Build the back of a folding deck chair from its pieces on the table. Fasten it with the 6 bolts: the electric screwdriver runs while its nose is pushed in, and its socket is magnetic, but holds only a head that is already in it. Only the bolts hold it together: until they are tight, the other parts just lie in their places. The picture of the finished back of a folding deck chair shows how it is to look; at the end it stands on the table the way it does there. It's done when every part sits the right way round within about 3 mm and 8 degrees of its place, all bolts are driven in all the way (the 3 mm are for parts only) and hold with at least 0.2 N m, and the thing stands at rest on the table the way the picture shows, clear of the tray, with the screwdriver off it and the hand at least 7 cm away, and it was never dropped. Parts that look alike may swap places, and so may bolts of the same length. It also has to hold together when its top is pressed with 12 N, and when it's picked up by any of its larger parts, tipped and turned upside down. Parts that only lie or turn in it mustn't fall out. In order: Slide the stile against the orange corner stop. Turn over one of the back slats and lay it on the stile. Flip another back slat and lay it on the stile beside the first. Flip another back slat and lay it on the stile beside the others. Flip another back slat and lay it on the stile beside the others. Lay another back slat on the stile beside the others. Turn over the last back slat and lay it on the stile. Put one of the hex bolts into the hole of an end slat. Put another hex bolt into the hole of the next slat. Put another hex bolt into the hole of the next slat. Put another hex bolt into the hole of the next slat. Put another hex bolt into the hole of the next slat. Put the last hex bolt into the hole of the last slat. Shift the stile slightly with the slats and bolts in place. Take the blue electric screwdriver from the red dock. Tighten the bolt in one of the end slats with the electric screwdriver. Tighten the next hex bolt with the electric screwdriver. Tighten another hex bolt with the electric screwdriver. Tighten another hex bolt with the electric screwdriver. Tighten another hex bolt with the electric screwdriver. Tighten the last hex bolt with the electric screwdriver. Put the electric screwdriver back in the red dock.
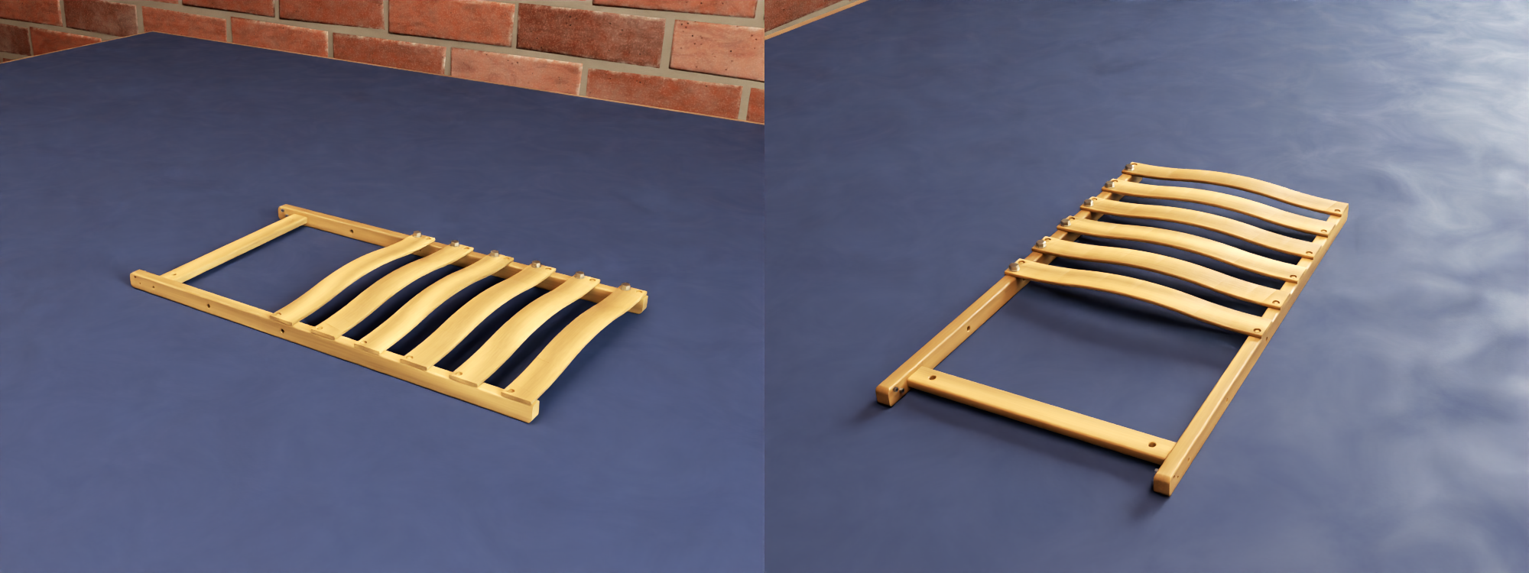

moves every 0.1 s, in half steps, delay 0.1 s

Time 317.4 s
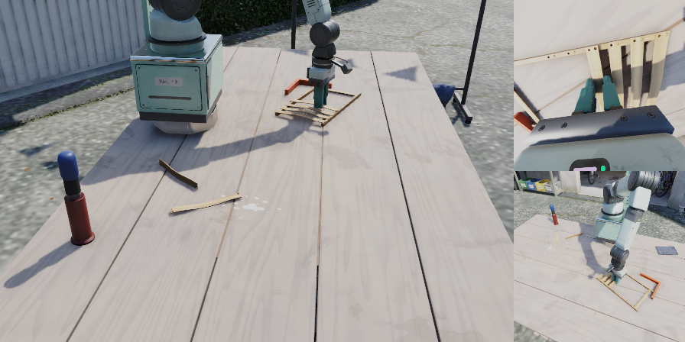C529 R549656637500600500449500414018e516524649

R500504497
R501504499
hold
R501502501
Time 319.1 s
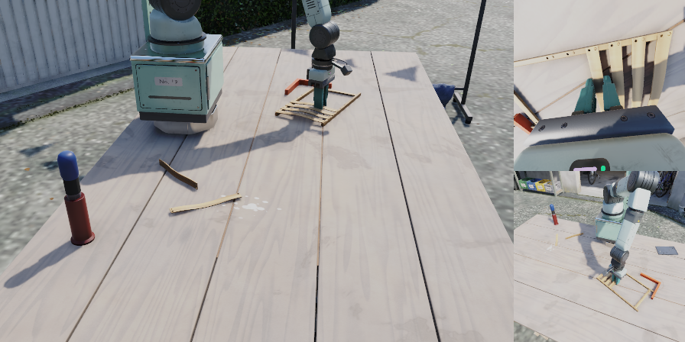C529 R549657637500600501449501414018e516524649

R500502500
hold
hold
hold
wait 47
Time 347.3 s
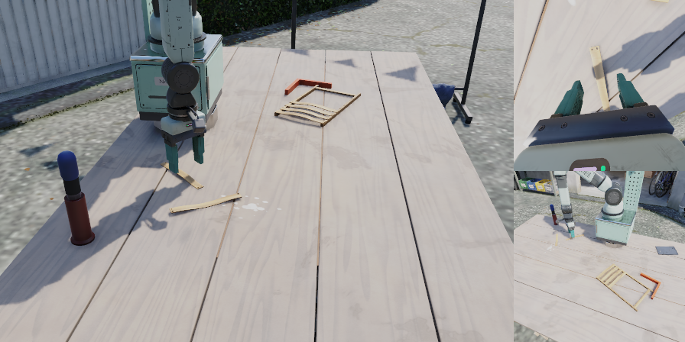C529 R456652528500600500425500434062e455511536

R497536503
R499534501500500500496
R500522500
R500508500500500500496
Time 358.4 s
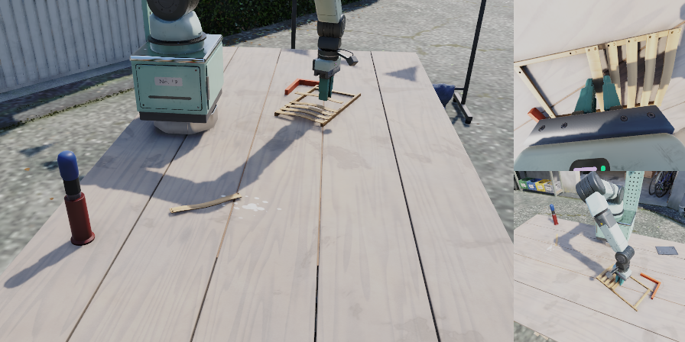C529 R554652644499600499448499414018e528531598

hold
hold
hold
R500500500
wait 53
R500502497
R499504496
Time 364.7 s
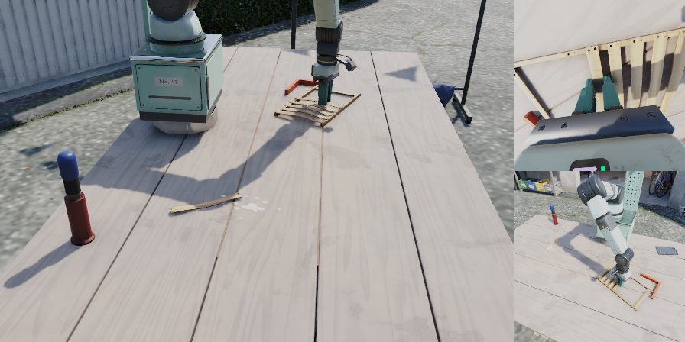C529 R553656643500600499448499414018e529533599

R500504500
R501504499
R503502500
R501502501
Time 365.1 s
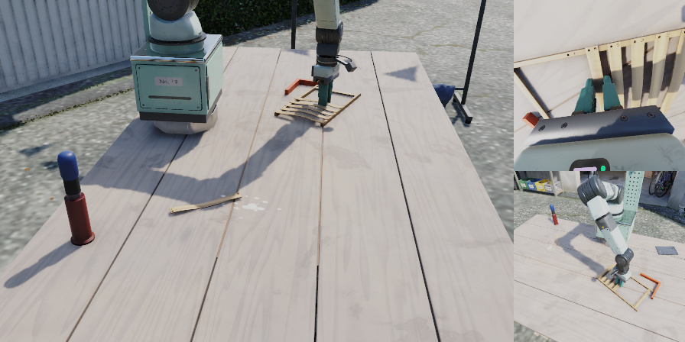C529 R554656643499600500448499414018e529534599

hold
R499502501
R497502500
hold
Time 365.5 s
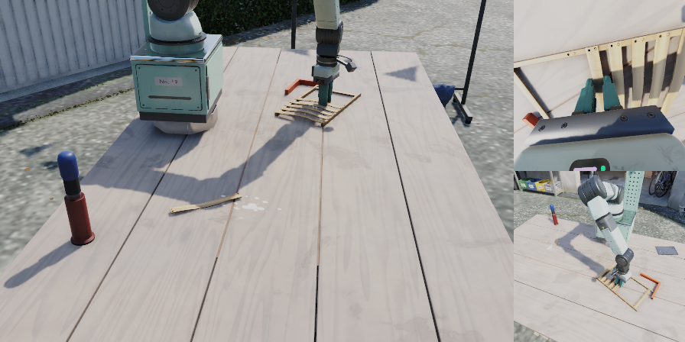C529 R554656644500600500448499414018e529534599

R499502499
hold
R501502499
R501502499500500500500
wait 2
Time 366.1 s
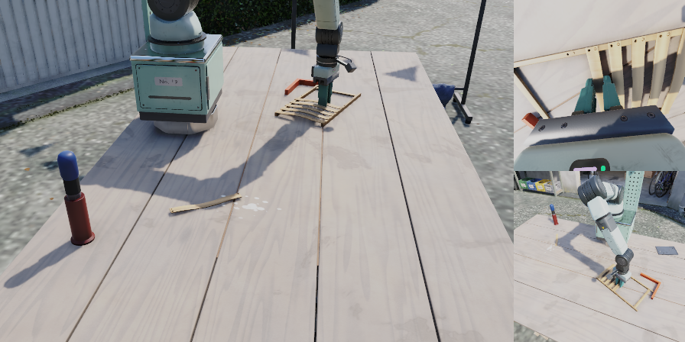C529 R554657644500600500448500414018e529534599

Re495476542
hold
hold
hold
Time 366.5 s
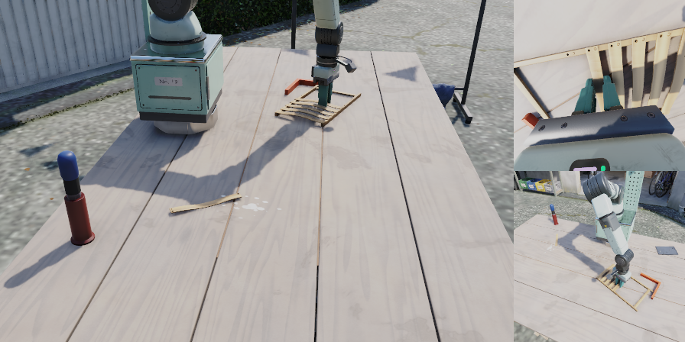C529 R554657644500600500448500414018e529531604

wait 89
R500500500500500500515
R500500500500500500505
hold
R499486499500502500500
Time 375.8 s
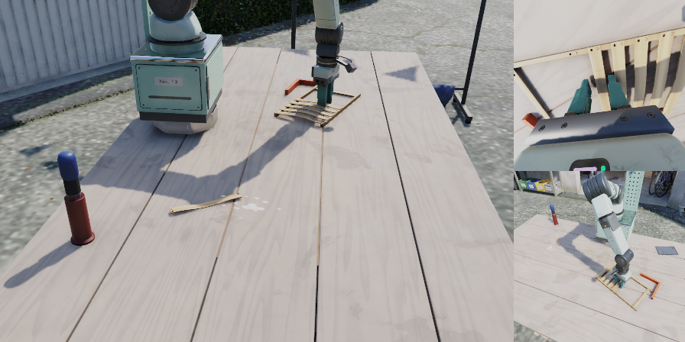C529 R554657643500600500448500414033e529531604

R496468496501506501500
R489458480503514506500
R476462459501524510540
R463470438503532511540
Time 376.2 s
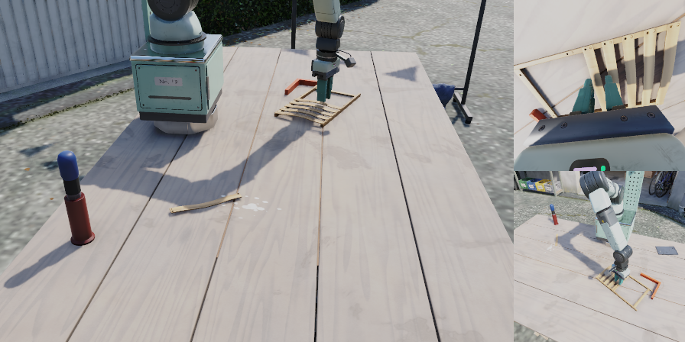C529 R552650640497600501442499418023e527527601

R454476421503536511540
R447480408500538511540
R443482410499536510532
R439484406499536510500
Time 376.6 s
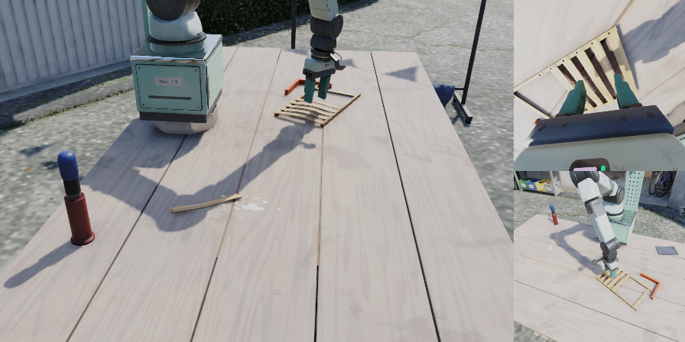C529 R542645624490599503423495436060e521519589

R439486408499536510500
R439490406497536508500
R442492405496536507500
R443494404496534507500
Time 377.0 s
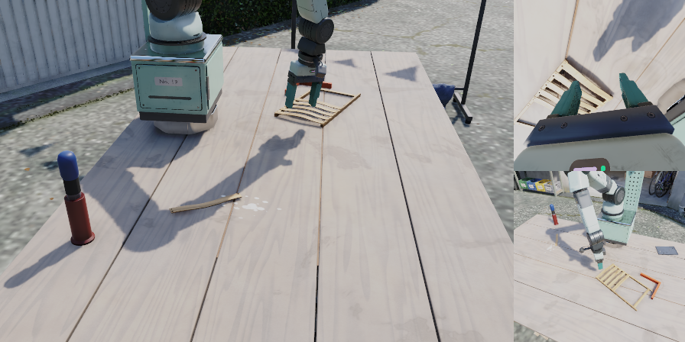C529 R529643604486599505410489458070e511513577

R439492403496534507500
R442492408496534504500
R444494408496534504500
R449494407494534506500
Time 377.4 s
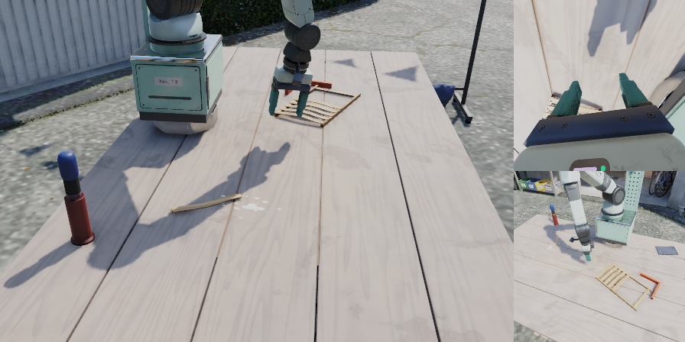C529 R517641584484598507403485483070e501508566

R446492401493536504500
R447492405494534503500
R443492407494534503500
R440496407493534501500
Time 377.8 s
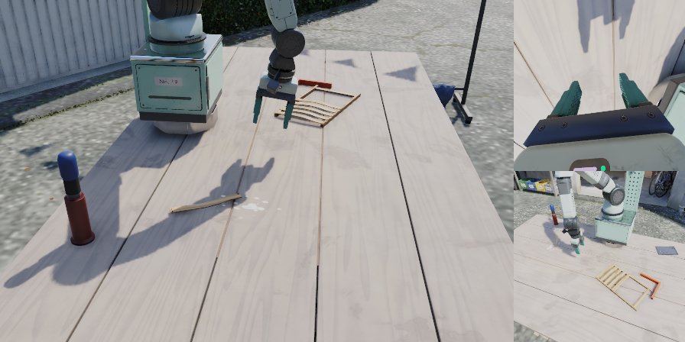C529 R506640564483598507402482509070e490506557

R439500408493534501500
R436502408493534501500
R436500411492536500500
R439498411492536500500
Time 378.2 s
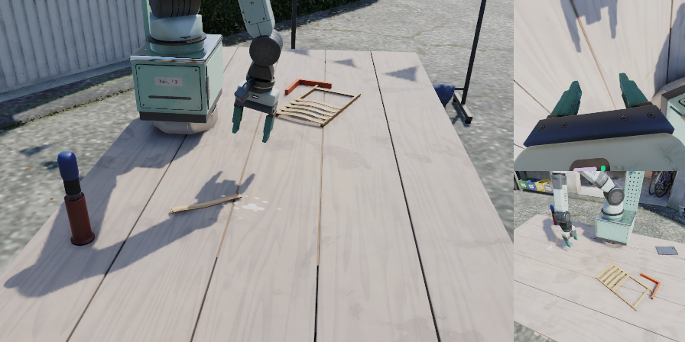C529 R493639545484598507407482533070e478505549

R439498408493536499500
R440500407492534497500
R440500404492534497500
R444500403493536496500
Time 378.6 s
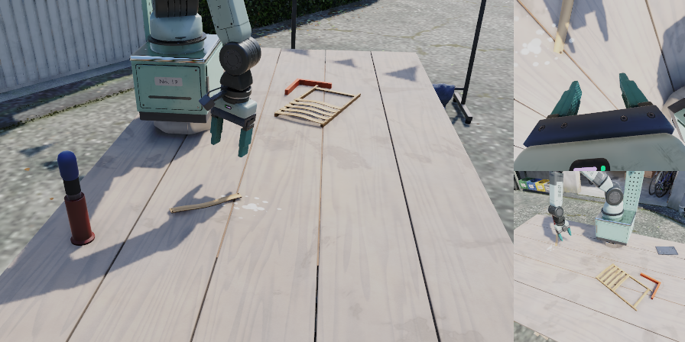C529 R480639526487599505419486557070e466505543

R449502404493536493500
R449504407493536493500
R449506413493536493500e436526473
R459510425494534492500
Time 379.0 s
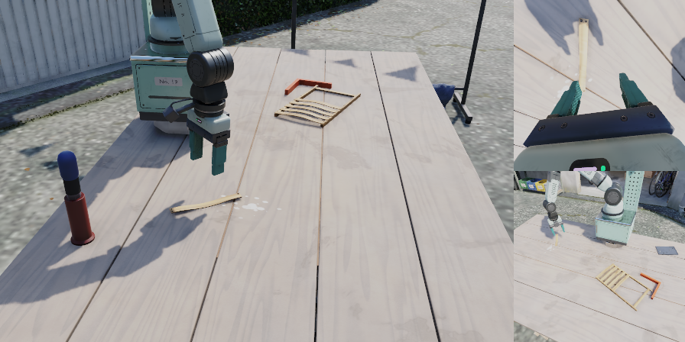C529 R469640506492600503436492577070e452509537

R464518437494530492500
R479522456494522492500
R491520475494516494500
R499514490497510497500
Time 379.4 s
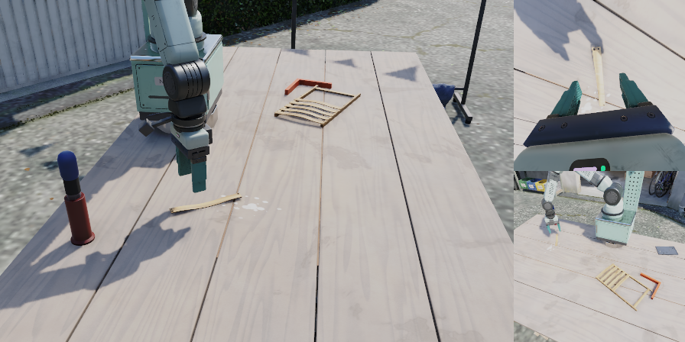C529 R463643494499600501452499588070e443515532

hold
hold
R500500500
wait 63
R500498500500504500462
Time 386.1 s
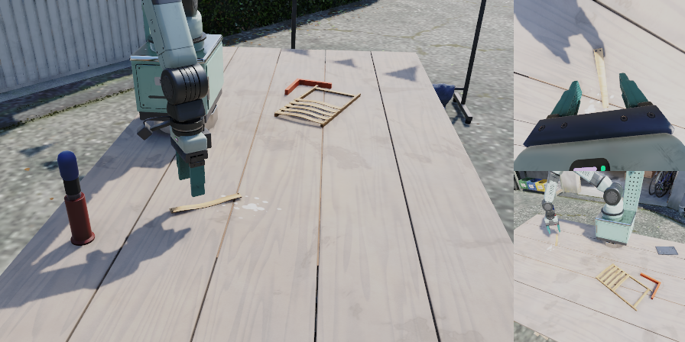C529 R463645493500600500455500589070e443517531

R503494500501516504500
R504490501503530508500
R508488503501542513500
R510490501499552516500
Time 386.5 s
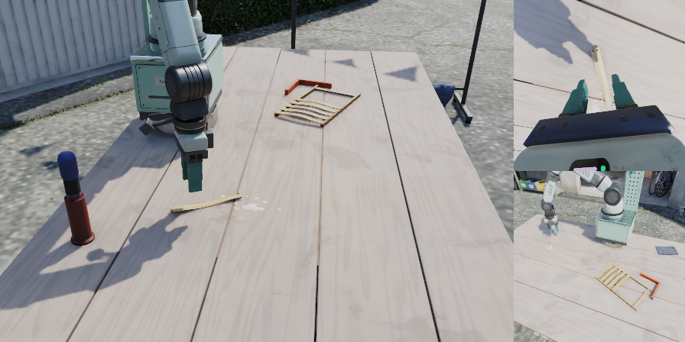C529 R464643494496600501469497595038e446516532

R513492501499556516500
R514496503496556516500
R514498506494554514500
R514498506492556514500
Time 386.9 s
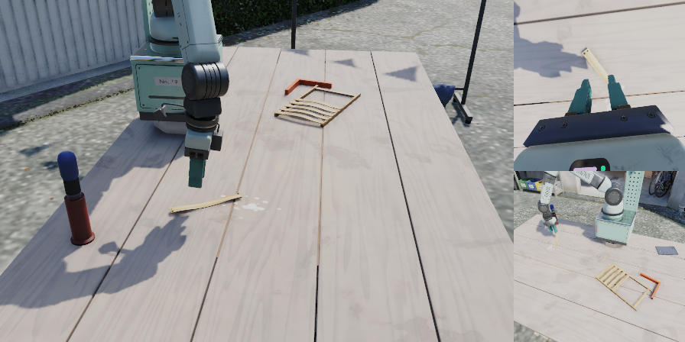C529 R466642494485599503509498600032e458515534

R514498506489556514500
R517500506489554514500
R517500506487556513500
R514502506484556513500
